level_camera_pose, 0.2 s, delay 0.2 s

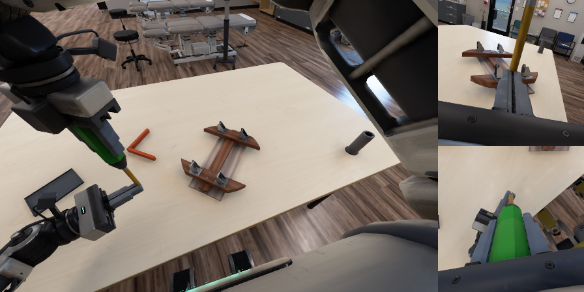R -204 216 180, 0 100 0, 98 0 -22, 33. L -211 377 175, 80 1 60, 60 0 -80, 2. Base. Head -15 50. Camera 519, 0 77 64, 100 0 0
R449554295500600500598500478033 L447594294580501560560500420002 B500500500 E500500

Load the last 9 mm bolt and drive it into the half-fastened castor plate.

R449555295500600500591500542023 L447594294580500560560500420000
